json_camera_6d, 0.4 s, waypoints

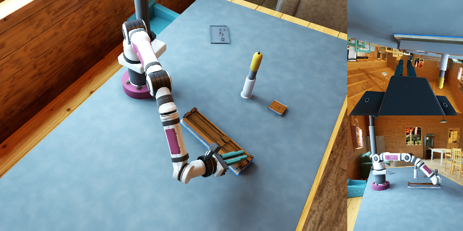R 238 140 998, 85 -14 50, -45 -68 57, 10. Camera 946, 0 -61 -80
{"arm": {"position": [0.238, 0.140, 0.998], "rotation": [-0.266, 0.717, 0.645, -0.450, -0.684, 0.575], "gripper": 0.010}}

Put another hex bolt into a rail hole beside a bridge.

{"arm": {"position": [0.241, 0.029, 1.041], "rotation": [-0.340, 0.802, 0.490, -0.558, -0.592, 0.581], "gripper": 0.014}}
